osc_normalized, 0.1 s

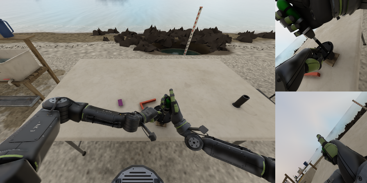R 400 -93 231, 32 93 20, 91 -36 21, 0, tips 68 94 79, 22 47 83, 6 36 72, -12 35 71, -28 43 74. L 401 -94 45, 19 -20 -96, -68 68 -28, 0, tips 33 -78 95, 28 -109 122, 5 -40 64, -9 -38 59, -22 -37 55. Base. Head 0 45. Camera 102 -2 591, 71 0 -71, 0 -100 0

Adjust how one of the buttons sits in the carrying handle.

[0.003, -0.014, 0.051, 0.000, 0.000, 0.000, 1.00, 0.000, 0.000, 0.000, 0.000, 0.000, 0.000, 0.000, 0.000, 0.000, 0.000, 0.000, 0.000, 0.000, 0.000, 0.000, 0.000, 0.000, 0.000, 0.000, 0.000, 0.000, 1.00, 0.000, 0.000, 0.000, 0.009, -0.002, -0.007, 0.000, 0.000, 0.000, 0.000, 0.000, 0.000, 0.000, 0.000, 0.000, 0.000, 0.000, 0.000, 0.000, 0.000]
